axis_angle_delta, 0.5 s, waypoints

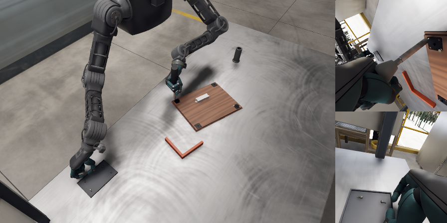R 381 -725 19, 25 -8 -97, -33 -94 0, 6, tips 17 32 106, 18 63 108, 6 44 74, -10 40 66. L 414 -162 133, 92 -31 -24, 38 86 33, 0, tips 37 -65 102, 20 -35 72, 5 -34 71, -9 -30 68. Base. Camera 936 -801 962, -45 47 -76, 72 69 0

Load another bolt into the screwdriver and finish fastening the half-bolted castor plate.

right position: 0.0 0.0 0.0; gripper: 0.7; thumb: 0.0 0.0 0.0; index: 0.0 -0.1 0.0; middle: 0.0 0.0 -0.1; ring: 0.0 0.0 -0.1
left position: 0.0 0.0 -1.2; rotation: 0.30 0.96 0.01 0.4; thumb: -0.3 -0.5 -0.3; index: 0.2 -0.8 -1.7; middle: 0.0 -1.0 -1.8; ring: -0.1 -1.2 -2.0
